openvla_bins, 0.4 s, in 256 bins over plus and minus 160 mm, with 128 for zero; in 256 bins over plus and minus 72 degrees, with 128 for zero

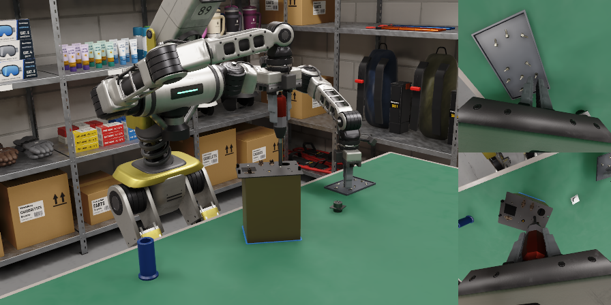R 131 -93 1413, 4 96 29, 81 -20 56, 33. L 382 100 1763, 4 95 30, 11 29 -95, 8. Base. Camera 1420, -4 -95 -30

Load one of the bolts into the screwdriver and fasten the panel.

128 132 129 128 128 128 53 128 128 128 128 128 128 21 128 128 128
